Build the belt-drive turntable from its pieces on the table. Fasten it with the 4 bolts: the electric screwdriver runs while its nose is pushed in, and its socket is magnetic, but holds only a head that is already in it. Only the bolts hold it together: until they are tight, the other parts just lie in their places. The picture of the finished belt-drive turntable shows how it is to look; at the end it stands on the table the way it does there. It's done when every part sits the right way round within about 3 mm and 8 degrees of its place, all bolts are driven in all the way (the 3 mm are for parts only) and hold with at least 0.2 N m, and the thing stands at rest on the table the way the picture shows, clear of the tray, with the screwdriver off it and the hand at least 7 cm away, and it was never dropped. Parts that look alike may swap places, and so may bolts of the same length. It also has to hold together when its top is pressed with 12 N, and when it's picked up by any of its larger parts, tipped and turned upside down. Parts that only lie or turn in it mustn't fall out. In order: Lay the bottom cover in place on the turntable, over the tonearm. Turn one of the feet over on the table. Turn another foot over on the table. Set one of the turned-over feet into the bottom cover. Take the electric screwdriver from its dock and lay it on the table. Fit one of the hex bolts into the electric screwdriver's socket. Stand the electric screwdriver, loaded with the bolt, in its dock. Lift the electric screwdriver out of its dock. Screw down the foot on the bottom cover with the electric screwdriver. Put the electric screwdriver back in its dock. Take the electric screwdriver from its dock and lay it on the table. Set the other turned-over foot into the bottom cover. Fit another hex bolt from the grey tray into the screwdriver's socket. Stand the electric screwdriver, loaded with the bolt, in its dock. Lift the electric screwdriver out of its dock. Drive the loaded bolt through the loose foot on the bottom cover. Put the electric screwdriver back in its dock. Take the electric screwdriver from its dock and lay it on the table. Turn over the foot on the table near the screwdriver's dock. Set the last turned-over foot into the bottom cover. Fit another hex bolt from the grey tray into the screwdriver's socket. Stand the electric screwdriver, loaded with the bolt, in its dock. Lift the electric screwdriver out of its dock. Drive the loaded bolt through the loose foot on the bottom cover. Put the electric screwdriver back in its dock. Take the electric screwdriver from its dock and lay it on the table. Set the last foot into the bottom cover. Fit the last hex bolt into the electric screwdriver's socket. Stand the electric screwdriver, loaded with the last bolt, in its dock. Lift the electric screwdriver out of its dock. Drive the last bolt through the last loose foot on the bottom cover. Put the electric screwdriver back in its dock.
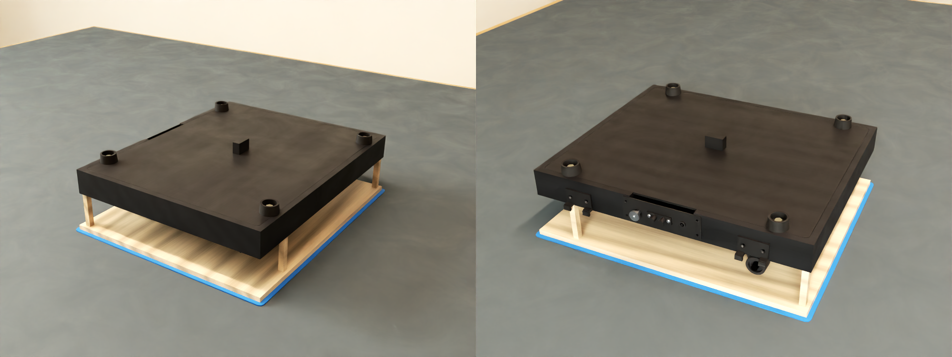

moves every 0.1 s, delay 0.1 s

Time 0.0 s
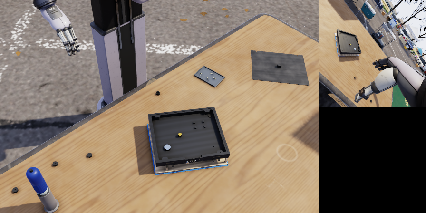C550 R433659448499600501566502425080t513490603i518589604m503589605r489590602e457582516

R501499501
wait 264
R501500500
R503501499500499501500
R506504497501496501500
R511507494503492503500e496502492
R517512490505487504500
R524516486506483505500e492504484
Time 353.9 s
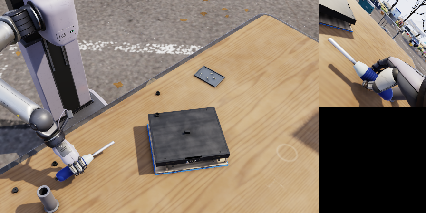C550 R436742390509599510565502424031t512519604i517562605m503563606r489563603e357675443

R500501502
hold
hold
hold
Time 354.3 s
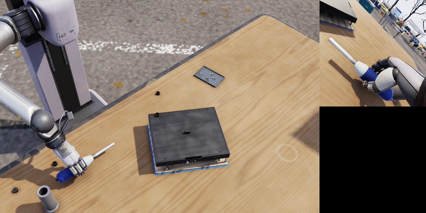C550 R436742391509599510565502424031t512519604i517562605m503563606r489563603e357675443

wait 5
Rt501517496
hold
hold
hold
Rr501497499
hold
hold
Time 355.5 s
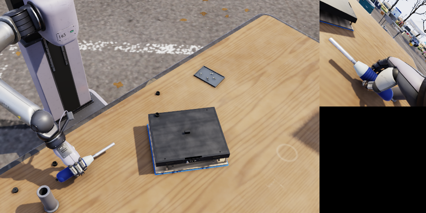C550 R436742391509599510565502424031t512519604i517562605m503563606r490562603e357675443

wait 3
Rr500498500
hold
hold
Rr500496499
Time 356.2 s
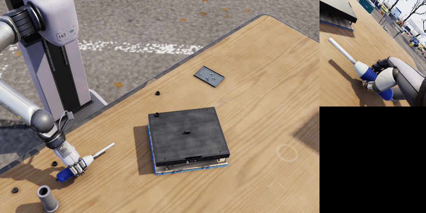C550 R436742391509599510565502424031t512519604i517562605m503563606r490563603e357675443

hold
hold
hold
Rr501497500
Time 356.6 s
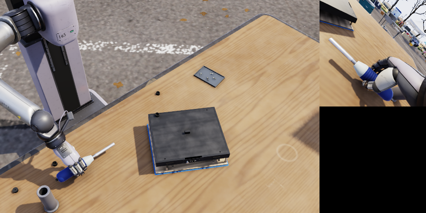C550 R436742391509599510565502424031t512519604i517562605m503563606r489562602e357675443

hold
hold
hold
Rr500496499
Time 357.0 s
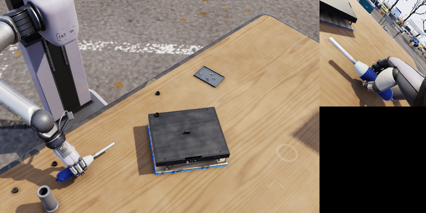C550 R436742391509599510565502424031t512519604i517562605m503563606r490563603e357675443

hold
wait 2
Rr500497499
hold
hold
